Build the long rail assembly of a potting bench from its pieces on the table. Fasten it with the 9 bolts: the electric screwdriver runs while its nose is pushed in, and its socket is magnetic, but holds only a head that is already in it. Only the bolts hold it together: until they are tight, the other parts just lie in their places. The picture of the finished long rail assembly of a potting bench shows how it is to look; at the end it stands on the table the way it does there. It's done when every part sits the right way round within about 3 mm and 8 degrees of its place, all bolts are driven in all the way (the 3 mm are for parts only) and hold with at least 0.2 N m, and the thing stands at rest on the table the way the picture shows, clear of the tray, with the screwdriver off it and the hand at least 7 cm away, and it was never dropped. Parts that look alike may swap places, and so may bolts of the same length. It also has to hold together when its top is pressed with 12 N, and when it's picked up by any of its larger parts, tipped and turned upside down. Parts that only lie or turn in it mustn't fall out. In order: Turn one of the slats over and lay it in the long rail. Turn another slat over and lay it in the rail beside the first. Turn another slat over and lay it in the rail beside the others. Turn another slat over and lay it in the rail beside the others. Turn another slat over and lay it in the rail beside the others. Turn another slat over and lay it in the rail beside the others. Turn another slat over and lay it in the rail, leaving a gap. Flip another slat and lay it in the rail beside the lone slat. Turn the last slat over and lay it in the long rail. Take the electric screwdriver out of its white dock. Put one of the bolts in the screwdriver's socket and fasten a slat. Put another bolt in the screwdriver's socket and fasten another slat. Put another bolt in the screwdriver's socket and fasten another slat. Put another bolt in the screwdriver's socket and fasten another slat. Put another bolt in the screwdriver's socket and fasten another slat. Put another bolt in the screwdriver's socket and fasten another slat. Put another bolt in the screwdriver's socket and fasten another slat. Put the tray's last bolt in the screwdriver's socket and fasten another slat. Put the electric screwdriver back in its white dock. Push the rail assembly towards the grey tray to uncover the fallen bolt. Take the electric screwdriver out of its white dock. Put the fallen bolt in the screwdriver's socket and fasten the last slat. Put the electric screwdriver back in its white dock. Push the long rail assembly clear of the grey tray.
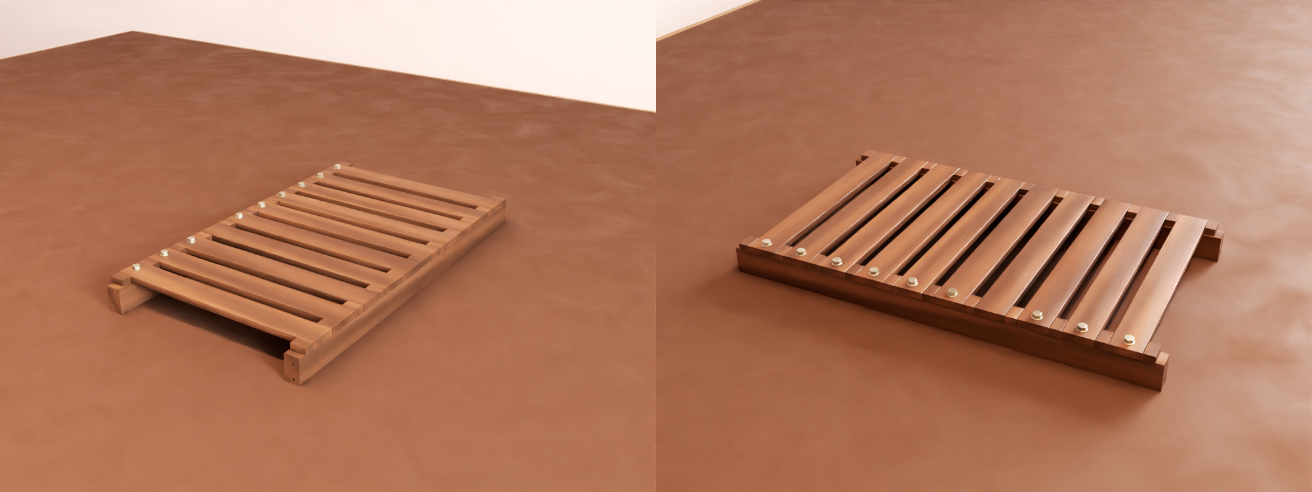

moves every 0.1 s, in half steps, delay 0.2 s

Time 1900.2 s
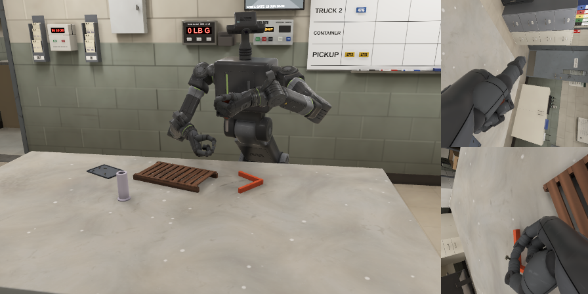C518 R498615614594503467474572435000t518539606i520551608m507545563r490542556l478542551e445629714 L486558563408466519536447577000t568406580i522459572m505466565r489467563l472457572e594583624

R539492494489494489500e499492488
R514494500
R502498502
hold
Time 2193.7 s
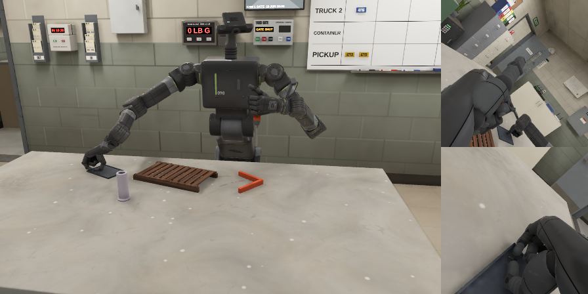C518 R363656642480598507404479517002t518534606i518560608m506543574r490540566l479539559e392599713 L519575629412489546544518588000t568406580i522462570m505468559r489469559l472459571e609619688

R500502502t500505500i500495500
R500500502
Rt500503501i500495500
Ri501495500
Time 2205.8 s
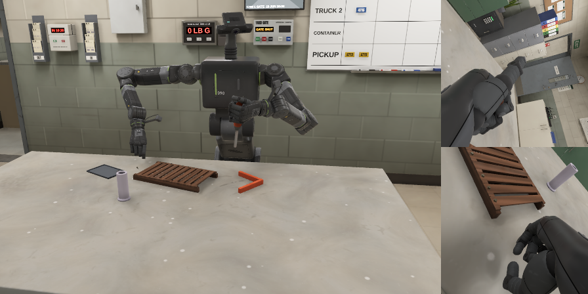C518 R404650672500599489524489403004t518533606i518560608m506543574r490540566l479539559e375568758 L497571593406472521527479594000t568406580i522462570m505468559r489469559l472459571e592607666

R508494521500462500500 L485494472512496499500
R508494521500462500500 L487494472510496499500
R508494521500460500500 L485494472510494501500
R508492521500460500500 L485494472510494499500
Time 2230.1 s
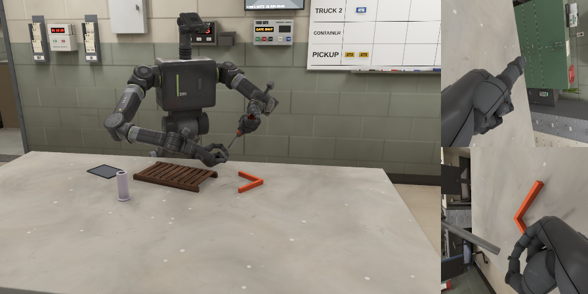C518 R502623621590498544534567434000t518539606i519552608m506545563r490543556l478542551e386607651 L508583577420485442457447574000t568406580i522462570m505468559r489469559l472459571e552592698

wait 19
R502496500498502500500
R502494498498504498500
R504492496498504496500
R504492496498506496500
R504492496
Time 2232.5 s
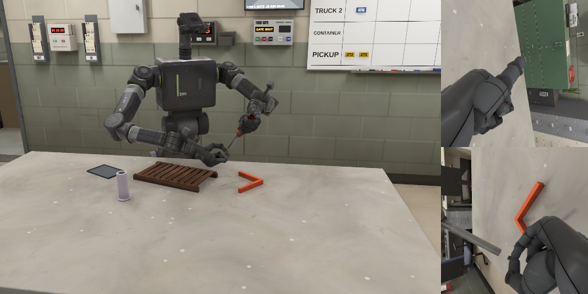C518 R502622620590498543533566433000t518539606i519552608m506545563r490543556l478542551e386607651 L508583577420485442457447574000t568406580i522462570m505468559r489469559l472459571e552592698

R504492498500502498500
R504490498
R504492498
R502492498
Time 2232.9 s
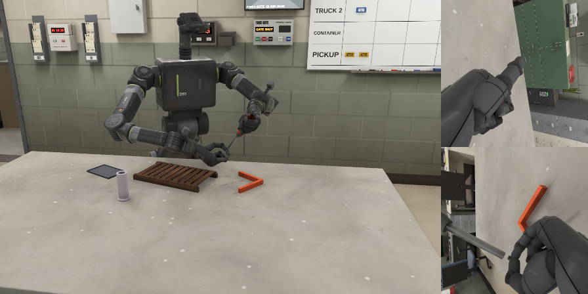C518 R503621619591496541533565432000t518539606i519552608m506545563r490543556l478542551e386607651 L508583577420485442457447574000t568406580i522462570m505468559r489469559l472459571e552592698

R502494500
R502492500
hold
hold
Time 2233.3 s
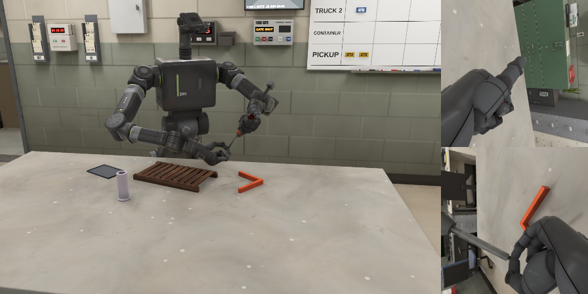C518 R504620618591496541533566432000t518539606i519552608m506545563r490543556l478542551e387607651 L508583577420485442457447574000t568406580i522462570m505468559r489469559l472459571e552592698

hold
hold
R500500504
R499502506
R497504508
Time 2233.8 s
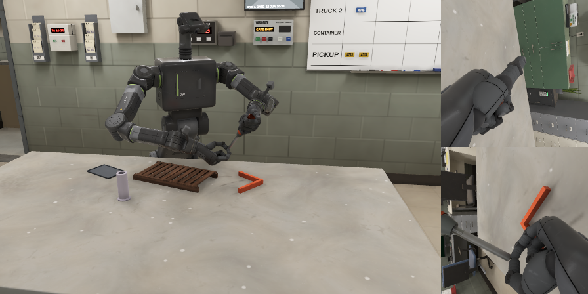C518 R504620618591496541533566432000t518539606i519552608m506545563r490543556l478542551e387607650 L508583577420485442457448574000t568406580i522462570m505468559r489469559l472459571e552592698

R495506509e494498499
R493506509
R495506507
R497502506i500497499
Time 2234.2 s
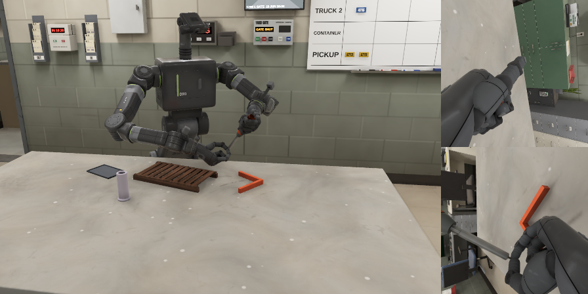C518 R504621619591496541533565432000t518539606i519552608m506545563r490543556l478542551e386607651 L508584577420485442457447574000t568406580i522462570m505468559r489469559l472459571e553593699

R498502504i501497499
hold
R500496502t501504498i501496498
R502494502
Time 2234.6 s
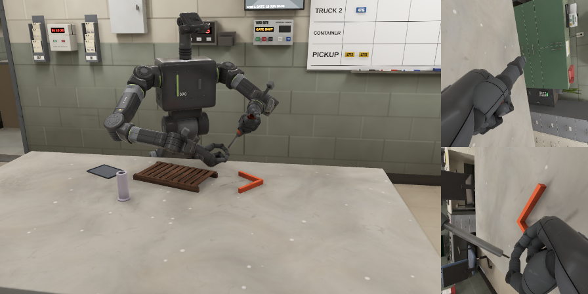C518 R503622620591496541533566432000t517540606i520550607m506545563r490543556l478542551e385607651 L508583577420484442457447574000t568406580i522462570m505468559r489469559l472459571e553592698

hold
hold
hold
hold
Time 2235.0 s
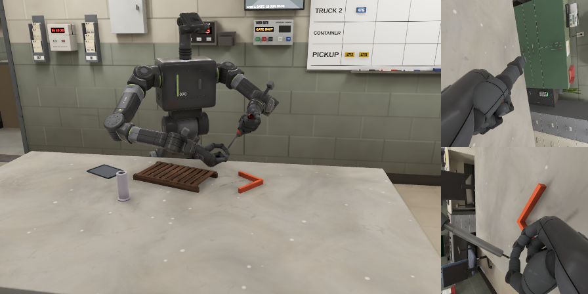C518 R503622620591496541533566432000t518540606i520550607m506545563r490543556l478542551e385607651 L508583577420485442457447574000t568406580i522462570m505468559r489469559l472459571e553592698

hold
hold
hold
hold
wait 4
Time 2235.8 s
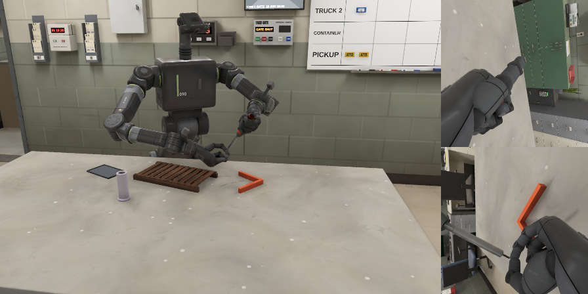C518 R503622620591496541533566432000t518540606i520550607m506545563r490543556l478542551e385607651 L508583577420485442457447574000t568406580i522462570m505468559r489469559l472459571e553592698

hold
hold
hold
hold
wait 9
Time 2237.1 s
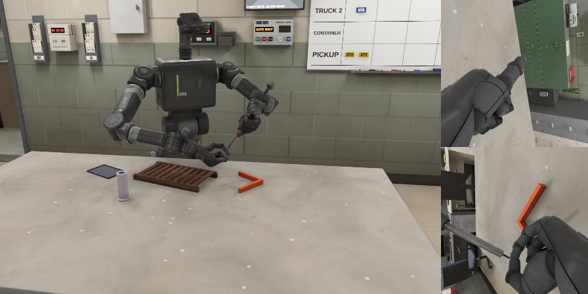C518 R503622620591496541533566432000t518540606i520550607m506545563r490543556l478542551e385607651 L508583577420485442457447574000t568406580i522462570m505468559r489469559l472459571e553592698

hold
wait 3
R496500504
R483508506498500502500t501502499i500499499m500500503r500499502l500499501
R469516506494500503500t500499500i499503500m500499506r500499503l501498506 L497496506
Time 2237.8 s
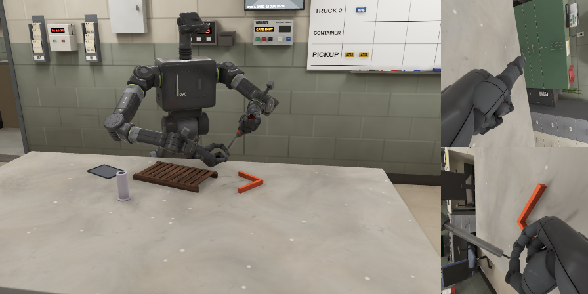C518 R503622620591496541533566432000t518540606i520550607m506545563r490543556l478542551e385607651 L508583577420485442457447574000t568406580i522462569m505468559r489469559l472459571e553592698

R461514504483500510500t500496501i499508501m500497509r500499506l501498505 L490496513496502498500
R462506502474500517500t500498501i499506502m500499508r500499505 L479498522492506497500
R464500500469498521500t500496501i499506501m500500503l500500502 L466498534488512497500
R466498500467498520500t500497500m500501503r500500502l500500502 L456496545485516494500
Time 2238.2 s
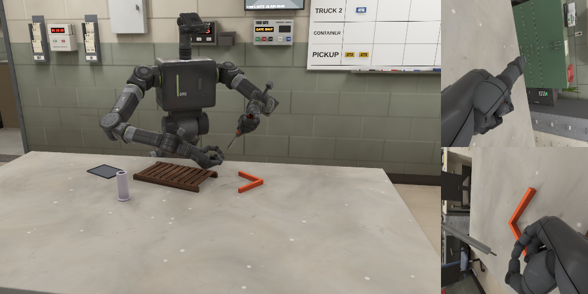C518 R497626621591504540530561427000t518538606i519555607m506542570r490541560l479539556e381607652 L507583579419484443457449575000t568406580i522462569m505468559r489469559l472459571e553593699

R468500502467498520500r500500502 L450498550481518494500
R467500504467498520500i499501500l500500502 L447500554479518491500
R467502504469498521500t500499500r500500502e474464495 L445500556479518493500
R467502504469500521500t500499500i500501500 L445500556479518493500
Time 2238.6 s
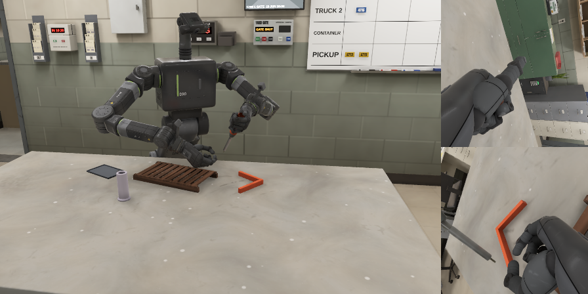C518 R489628620589526538523546414001t517535606i519559608m506543574r490541564l479539558e373598650 L497584588413481455465461585000t568406580i522462569m505468559r489469559l472459571e554599703

R469502504467500520500i500501500 L447500556479520491500e504520519
R469502504467498520500t500499500i500501500r500499501 L447500556477520491500
R468502502467498520500 L445498558477520493500
R468502502469498521500t500499500i500501500 L443498558479520493500
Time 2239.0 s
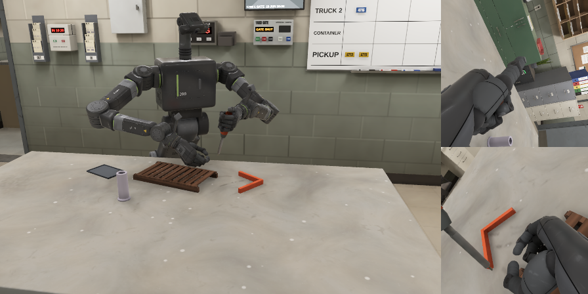C518 R482631621583547530518529406002t517534606i518560608m506543575r490541565l478539559e368592650 L486584600407480470475477594000t568406580i522462569m505468559r489469559l472459571e555605708

R467504504469500521500 L443496558479518493500
R469504504467500520500t500499500i500501500 L443498558479518491500
R469502504467498520500 L445500556479520491500
R469502506469498521500t500499500i499501500 L447500556479520491500
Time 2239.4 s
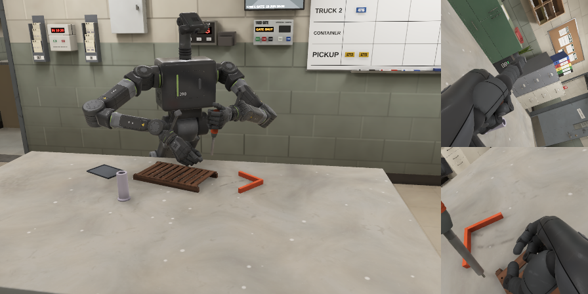C518 R475633620574564518516509402004t517533606i518561608m506543575r490540566l479539559e363592653 L474585612403481486487494599000t568406580i522462569m505468559r489469559l472459571e553611711

R469504504469500521500 L447502558477518493500
R469508504467500520500t500499500i500501500 L447506558479518493500
R471514505468498518500e486502513 L458522545483514494500
R473524505472498517500 L470536531489510495500
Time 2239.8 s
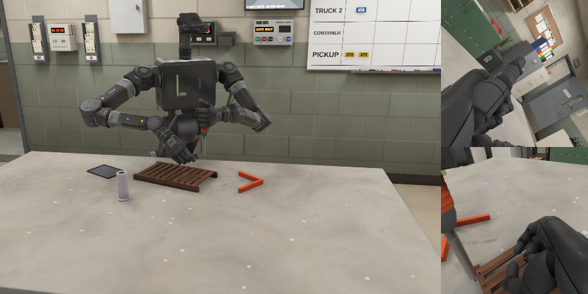C518 R467636620564577502516489402005t517532606i518562608m506543575r490540566l479539559e359592656 L462586624401486502500510600000t568406580i522462569m505468559r489469559l472459571e548618714

R483536504482500512500 L486540514494506497500
R494540503 L495530507
R500526502 L502516504
hold
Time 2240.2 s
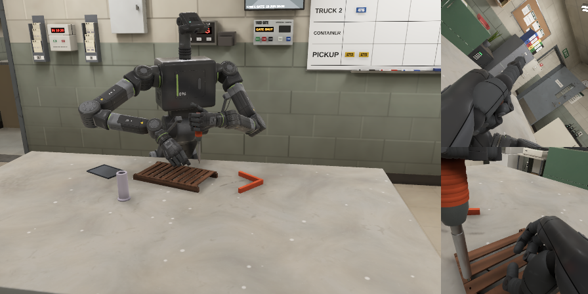C518 R462643619556582489519474405006t517532606i518562608m506543575r490540566l479539559e356594659 L457594630401488509507517598000t568406580i522462569m505468559r489469559l472459571e541624717

L502496502
hold
L500496502498500498500
Le504496496
hold
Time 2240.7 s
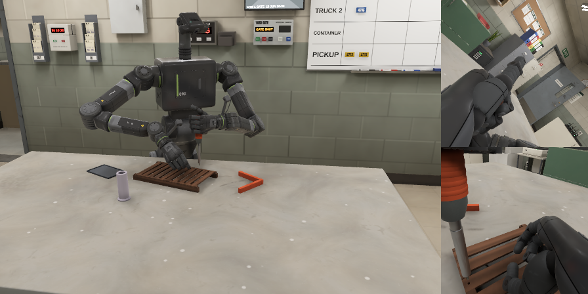C518 R462645619556582489519474405006t517532606i518562608m506543575r490540566l479539559e357596659 L457595630401488509507517598000t568406580i522462569m505468559r489469559l472459571e540626718

hold
hold
hold
hold
hold
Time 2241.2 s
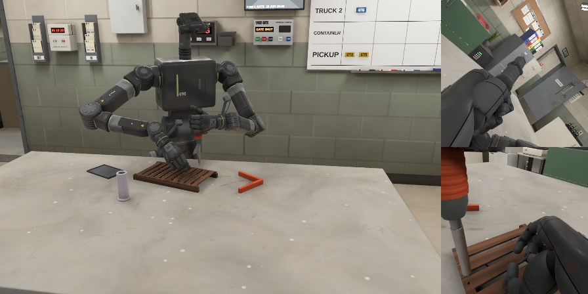C518 R462645619556582489519475405006t517532606i518562608m506543575r490540566l479539559e357596659 L457595630401489509507517598000t568406580i522462569m505468559r489469559l472459571e540625718

hold
hold
hold
hold
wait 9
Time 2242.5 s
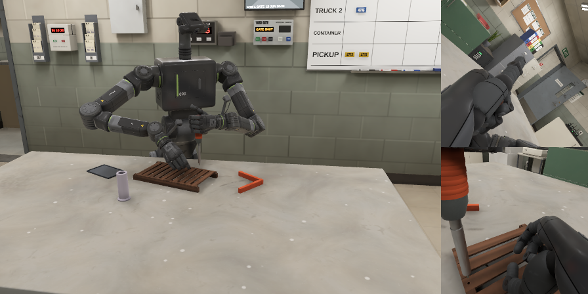C518 R462645619556582489519475405006t517532606i518562608m506543575r490540566l479539559e357596659 L457595630401489509507517598000t568406580i522462569m505468559r489469559l472459571e540625718

hold
hold
hold
hold
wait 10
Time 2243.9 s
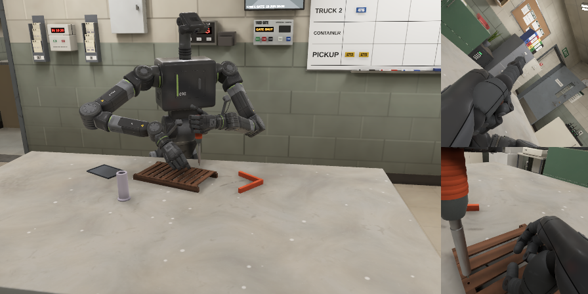C518 R462645619556582489519475405006t517532606i518562608m506543575r490540566l479539559e357596659 L457595630401489509507517598000t568406580i522462569m505468559r489469559l472459571e540625718

hold
hold
hold
hold
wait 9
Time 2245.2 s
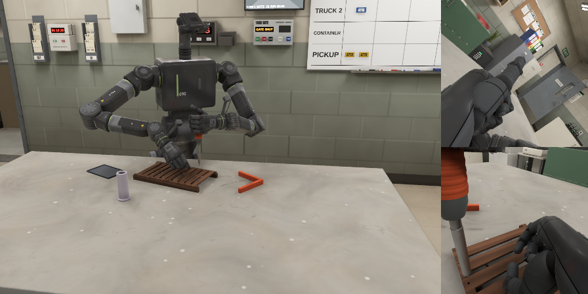C518 R462645619556582489519475405006t517532606i518562608m506543575r490540566l479539559e357596659 L457595630401489509507517598000t568406580i522462569m505468559r489469559l472459571e540625718

hold
hold
hold
hold
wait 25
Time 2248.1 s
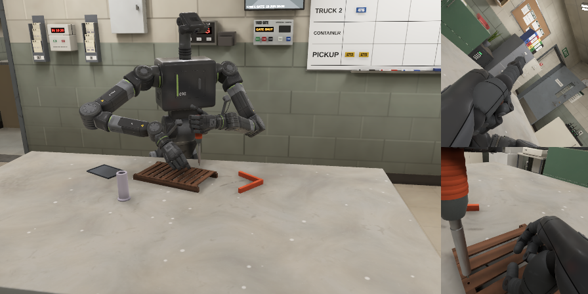C518 R462645619556582489519475405006t517532606i518562608m506543575r490540566l479539559e357596659 L457595630401489509507517598000t568406580i522462569m505468559r489469559l472459571e540625718

hold
hold
hold
hold
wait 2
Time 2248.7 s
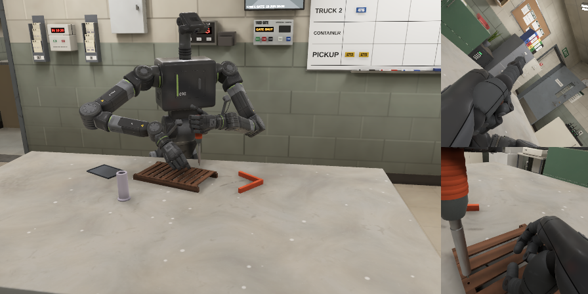C518 R462645619556582489519475405006t517532606i518562608m506543575r490540566l479539559e357596659 L457595630401489509507517598000t568406580i522462569m505468559r489469559l472459571e540625718

hold
hold
hold
hold
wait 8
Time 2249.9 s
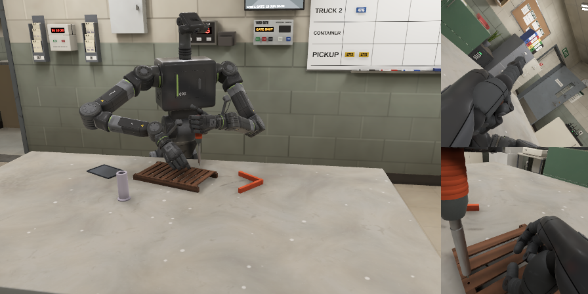C518 R462645619556582489519475405006t517532606i518562608m506543575r490540566l479539559e357596659 L457595630401489509507517598000t568406580i522462569m505468559r489469559l472459571e540625718

hold
hold
hold
hold
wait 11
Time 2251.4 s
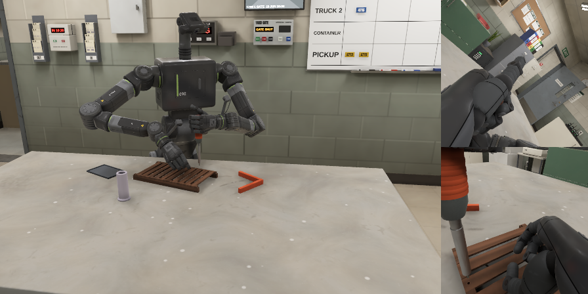C518 R462645619556582489519475405006t517532606i518562608m506543575r490540566l479539559e357596659 L457595630401489509507517598000t568406580i522462569m505468559r489469559l472459571e540625718

L502498502
L504506502
L504514504
L504516504
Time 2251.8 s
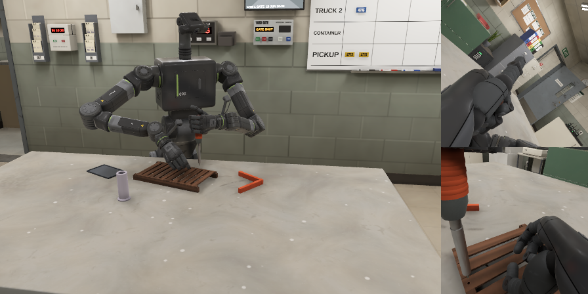C518 R462645619556582489519475405006t517532606i518562608m506543575r490540566l479539559e357596659 L457596630401489509507517598000t568406580i522462569m505468559r489469559l472459571e540626718

L502512502
L502508502
L500506502
L502504502
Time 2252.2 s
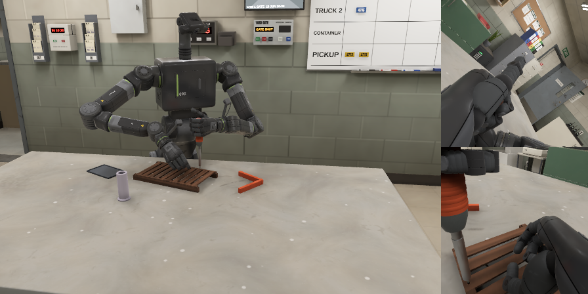C518 R462645619556582489519475405006t517532606i518562608m506543575r490540566l479539559e357596659 L457599630401489509507517598000t568406580i522462569m505468559r489469559l472459571e539627720

L502502502
L504500502
L504500502
hold
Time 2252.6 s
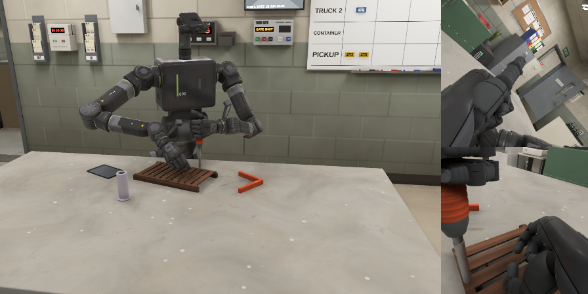C518 R462645619556582489519475405006t517532606i518562608m506543575r490540566l479539559e357596659 L457600630401489509507517598000t568406580i522462569m505468559r489469559l472459571e538628720

L502498504
L499498506
hold
L498500504
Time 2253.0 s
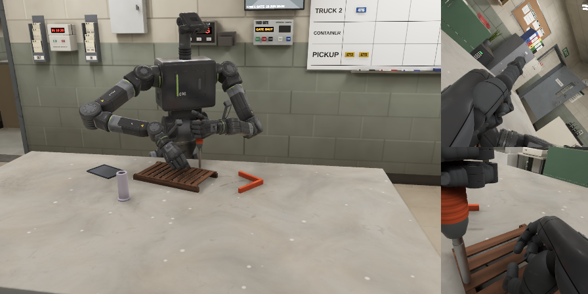C518 R462645619556582489519475405006t517532606i518562608m506543575r490540566l479539559e357596659 L458601630401489509507517598000t568406580i522462569m505468559r489469559l472459571e538628721

L498500502
L498500500
L500498500
L502498500
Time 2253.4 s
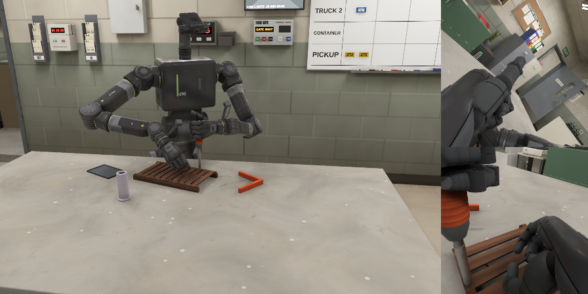C518 R462645619556582489519475405006t517532606i518562608m506543575r490540566l479539559e357596659 L457601630401489509507517598000t568406580i522462569m505468559r489469559l472459571e538628721

L504498500l500500498
hold
L502498504
hold
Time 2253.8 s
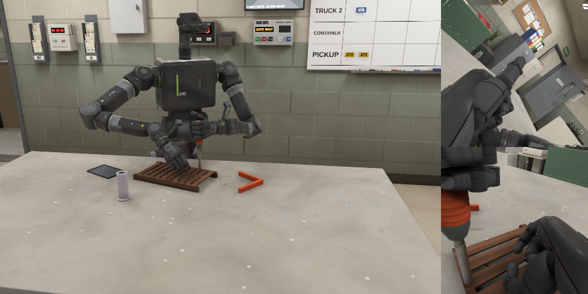C518 R462645619556582489519475405006t517532606i518562608m506543575r490540566l479539559e357596659 L457601630401489509507517598000t568406580i522462569m505468559r489469559l472459571e538628720

hold
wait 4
Le434534512
hold
hold
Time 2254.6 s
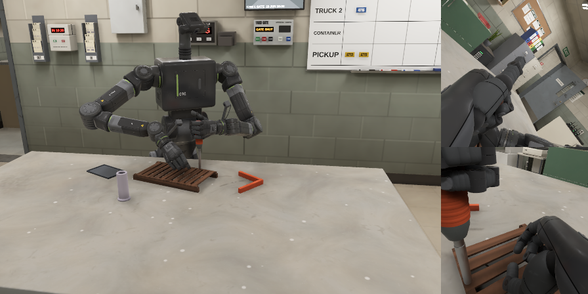C518 R462645619556582489519475405006t517532606i518562608m506543575r490540566l479539559e357596659 L457601630401489509507517598000t568406580i522462569m505468559r489469559l472460571e537628721

hold
hold
Li500499498m500498500r499498500
L502502502
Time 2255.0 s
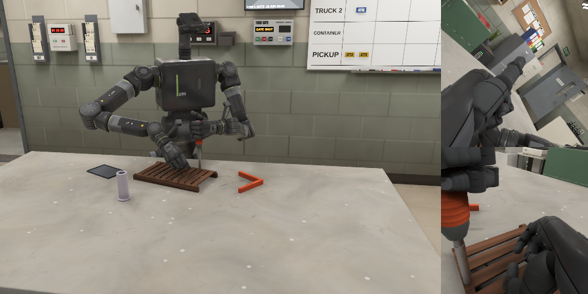C518 R462645619556582489519475405006t517532606i518562608m506543575r490540566l479539559e357596659 L457601630401489509507517598000t568406580i522462569m505468559r489469559l472460571e529633722

Li500498495m500496497r499498496
L502504502
L502504502r500498495
hold
